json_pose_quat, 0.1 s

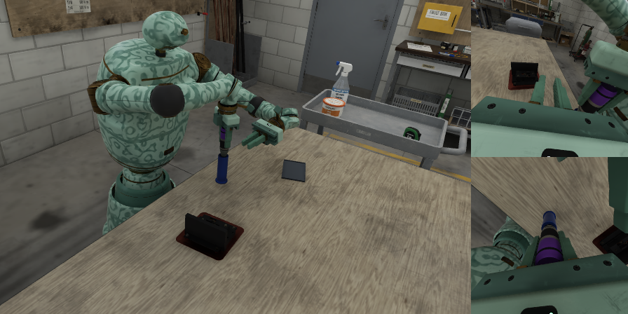R 423 9 173, 0 1 -100, 86 -51 -1, 35. L 530 -14 213, -26 -94 -22, -96 26 0, 17. Base. Camera 1030 -970 784, -43 75 -50, 84 53 9
{"right": {"position": [0.423, 0.009, 0.173], "rotation": [0.003, -0.868, -0.497, 0.000], "gripper": 0.035}, "left": {"position": [0.530, -0.014, 0.213], "rotation": [0.497, 0.473, -0.620, 0.381], "gripper": 0.017}, "base": [0.000, 0.000, 0.000]}

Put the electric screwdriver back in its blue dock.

{"right": {"position": [0.421, 0.008, 0.167], "rotation": [0.003, -0.868, -0.497, -0.001], "gripper": 0.025}, "left": {"position": [0.529, -0.014, 0.214], "rotation": [0.497, 0.472, -0.620, 0.381]}}
